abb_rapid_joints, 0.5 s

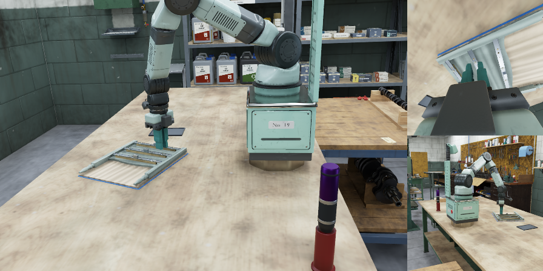R joints -33 55 -33 119 70 28 158, 403 12 823, 0 0 -100, 55 84 0, 14. Camera 81 1213 1284, 13 -93 -33, -99 -12 -5
MoveAbsJ [-33.2,55.0,-33.1,119.1,70.2,28.4,158.5], vmax, fine, tool0;
g_MoveTo 13.7;

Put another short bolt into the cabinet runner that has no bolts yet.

MoveAbsJ [-27.8,51.5,-28.6,118.9,60.5,25.6,128.8], vmax, fine, tool0;
